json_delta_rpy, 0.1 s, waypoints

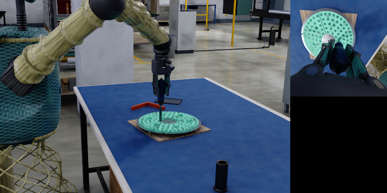R 661 -103 189, 0 1 -100, -99 -15 0, 34. Base. Camera 370 -1765 646, 12 95 -27, 99 -13 0

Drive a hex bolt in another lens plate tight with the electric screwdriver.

{"arm": {"position": {"x": 0.0, "y": 0.2, "z": 6.2}, "rotation": {"roll": -0.1, "pitch": -0.3, "yaw": 0.1}, "grip": 0.21}}
